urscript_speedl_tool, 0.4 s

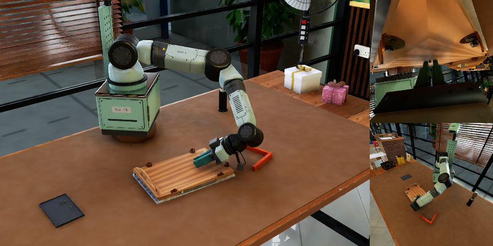R 31 833 1340, -82 55 13, -15 0 -99, 11. Camera 875, -1 45 89, 100 2 0

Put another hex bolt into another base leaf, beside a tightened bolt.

speedl(in_tool([-0.001, 0.000, -0.001, -0.01, -0.02, 0.01]), a=5)
rq_move(238)
